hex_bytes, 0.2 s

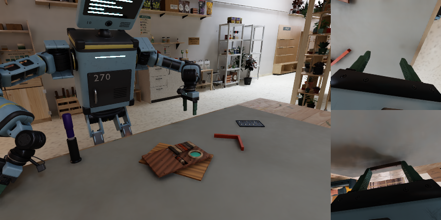R -606 447 513, -54 73 -42, 61 0 -79, 80. L 131 350 1030, 0 100 0, -49 0 87, 81. Base. Camera 472, -1 31 95, 100 3 0

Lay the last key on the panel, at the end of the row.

7CF8017EF890A1F8A45EC800800800800800800446800800800
